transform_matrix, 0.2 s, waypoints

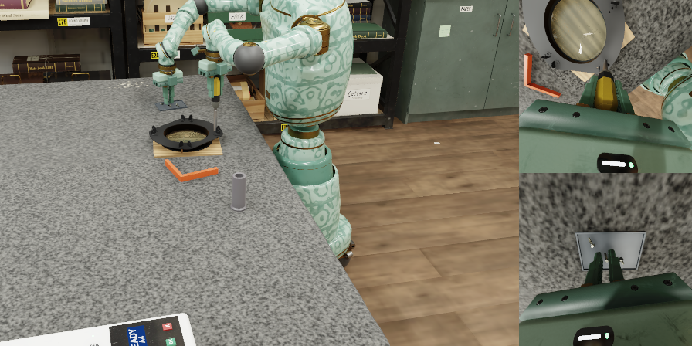R 503 -215 25, 0 1 -100, -93 -35 0, 12. L 385 129 182, 0 1 -100, -88 -47 0, 29. Base. Camera 816 2150 975, -25 -84 -47, -96 27 4
right matrix: 0.355 -0.935 -0.003 0.503 -0.935 -0.355 0.006 -0.215 -0.007 0.001 -1.000 0.025; gripper: 0.012
left matrix: 0.472 -0.882 -0.002 0.385 -0.882 -0.472 0.012 0.129 -0.012 -0.004 -1.000 0.182; gripper: 0.029
base: 0.000 0.000 0.000

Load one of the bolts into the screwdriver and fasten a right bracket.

right matrix: 0.355 -0.935 -0.004 0.503 -0.935 -0.355 0.006 -0.215 -0.007 0.001 -1.000 0.025
left matrix: 0.472 -0.882 -0.006 0.385 -0.882 -0.472 0.013 0.130 -0.014 -0.001 -1.000 0.178; gripper: 0.019
